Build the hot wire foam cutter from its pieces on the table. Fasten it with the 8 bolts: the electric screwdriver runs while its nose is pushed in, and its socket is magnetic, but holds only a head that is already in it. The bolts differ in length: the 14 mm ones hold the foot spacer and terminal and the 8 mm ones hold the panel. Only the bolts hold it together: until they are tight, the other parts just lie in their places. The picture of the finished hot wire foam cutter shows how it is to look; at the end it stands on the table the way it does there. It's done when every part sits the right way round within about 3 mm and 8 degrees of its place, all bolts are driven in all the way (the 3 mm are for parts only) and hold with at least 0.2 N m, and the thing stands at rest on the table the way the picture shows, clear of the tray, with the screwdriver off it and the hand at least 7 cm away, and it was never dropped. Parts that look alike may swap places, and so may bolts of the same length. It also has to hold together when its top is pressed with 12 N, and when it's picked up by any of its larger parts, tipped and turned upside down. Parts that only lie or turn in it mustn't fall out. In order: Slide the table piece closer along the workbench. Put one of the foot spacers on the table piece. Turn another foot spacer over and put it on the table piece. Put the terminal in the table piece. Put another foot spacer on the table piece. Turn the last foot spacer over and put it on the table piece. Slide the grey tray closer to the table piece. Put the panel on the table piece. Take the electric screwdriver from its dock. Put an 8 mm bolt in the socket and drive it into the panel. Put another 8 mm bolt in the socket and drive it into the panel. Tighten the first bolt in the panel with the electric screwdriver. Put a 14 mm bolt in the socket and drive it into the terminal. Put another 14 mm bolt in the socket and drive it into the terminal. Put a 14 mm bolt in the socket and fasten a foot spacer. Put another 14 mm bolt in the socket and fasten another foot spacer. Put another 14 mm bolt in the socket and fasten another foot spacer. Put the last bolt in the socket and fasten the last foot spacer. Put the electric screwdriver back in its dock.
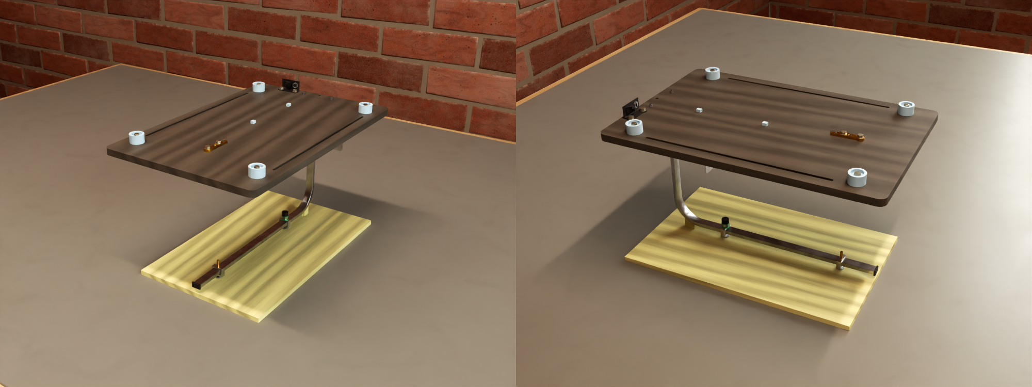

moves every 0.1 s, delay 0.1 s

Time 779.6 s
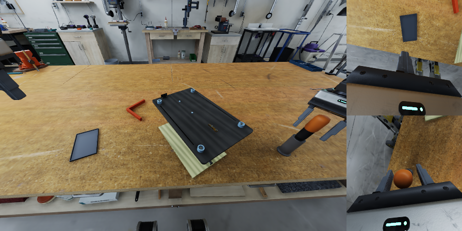C542 R614576313459587473446500584062e625522256 L397543315500600500600500504000e375520255 E498542

R507485505
R510480506
R511476507
R511475508
R511475508
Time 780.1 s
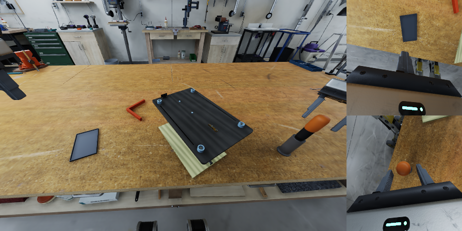C542 R618567316458587473446500584062e624519260 L397543315500600500600500504000e375520255 E498542

R511477507500500500500
R509482506
R506488504
R503494502
hold
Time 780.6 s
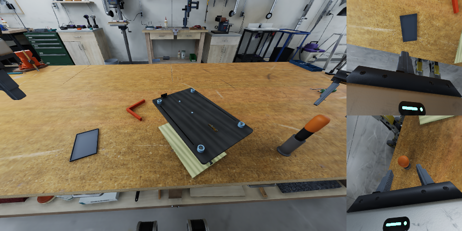C542 R623557319458587473446500584062e620515266 L397543315500600500600500504000e375520255 E498542

hold
hold
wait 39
L500500500500500500540
L500500500500500500540
L500500500500500500540
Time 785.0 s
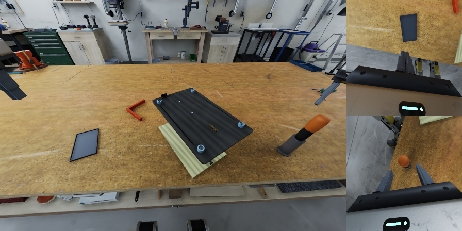C542 R623557319458587473446500584062e620515266 L397543315500600500600500504015e375520255 E498542

L500500500500500500529
hold
hold
hold
hold
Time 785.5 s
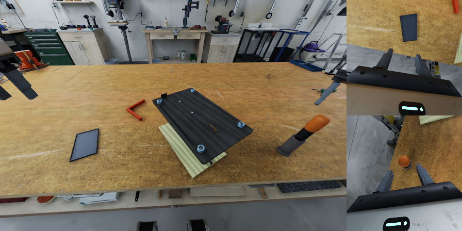C542 R623557319458587473446500584062e620515266 L397543315500600500600500504059e375520255 E498542

hold
hold
hold
hold
hold
